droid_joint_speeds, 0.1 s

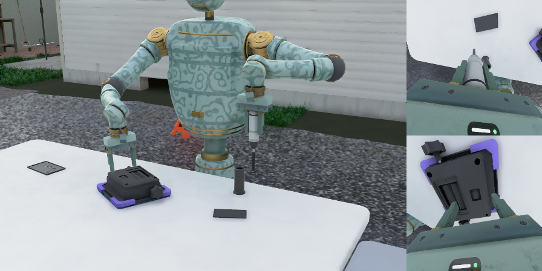R joints 57 20 -67 74 92 -107 19, 496 -120 118, -5 3 -100, 88 -46 -6, 77. L joints 58 76 -57 127 120 -114 86, 349 343 285, 0 0 -100, 0 -100 0, 34. Torso joints 407. Base. Camera 1796 974 742, -83 -48 -29, -50 87 -1

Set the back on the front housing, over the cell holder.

[0.03, 0.02, 0.00, 0.05, 0.06, -0.07, 0.06, 0.30, 0.00, 0.00, 0.00, 0.00, 0.00, 0.00, 0.00, 1.00, 0.000, 0.000, 0.000, 0.00]
